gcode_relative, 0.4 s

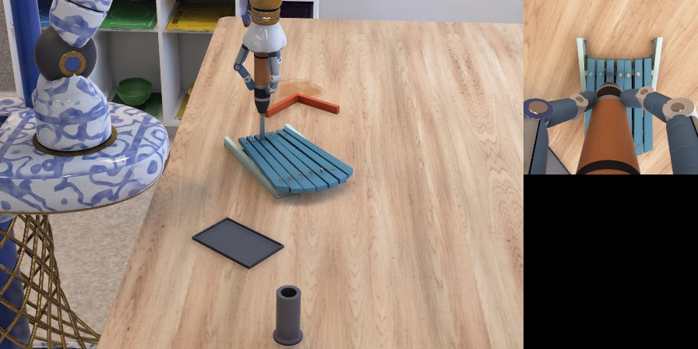R 400 266 168, -3 6 -100, 100 0 -3, 29, tips 0 -24 145, 20 8 144, -15 14 143. Base. Camera 531 -1468 903, -7 87 -48, 100 8 0

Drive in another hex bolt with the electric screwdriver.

G91 G1 X-0.2 Y0.4 Z4.2 A0.0 B0.0 C0.0 S14.0
